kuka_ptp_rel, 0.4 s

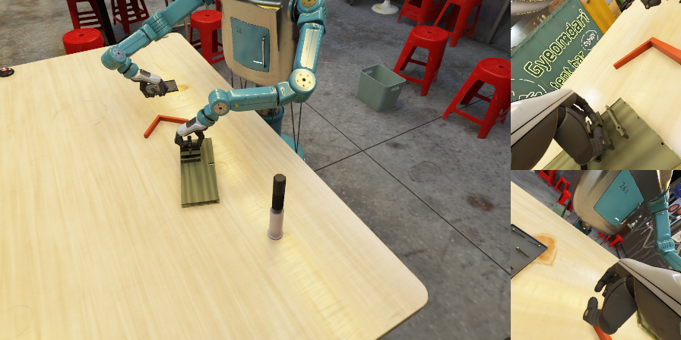R joints 70 23 -52 54 92 -107 -109, 512 -190 66, -4 5 -100, -72 69 7, 5, tips 18 32 106, 18 62 108, 6 43 74. L joints 63 28 -62 76 56 -48 0, 625 111 34, 8 -3 -100, -76 65 -8, 2, tips 18 -33 106, 19 -56 108, 7 -45 63. Torso joints 254. Base. Camera 1190 858 833, -56 -44 -71, -62 78 1

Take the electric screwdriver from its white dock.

R: GRIP(5.6)
L: PTP_REL {A1 0.13, A2 0.10, A3 0.06, A4 0.28, A5 0.02, A6 -0.26, A7 0.14}
L: GRIP(6.6)
L: SET_thumb({thumb_x -0.1, thumb_y -0.5, thumb_z -0.2})
L: SET_index({index_x -0.9, index_y -5.7, index_z -0.3})
L: SET_middle({middle_x 0.0, middle_y 0.0, middle_z 6.2})
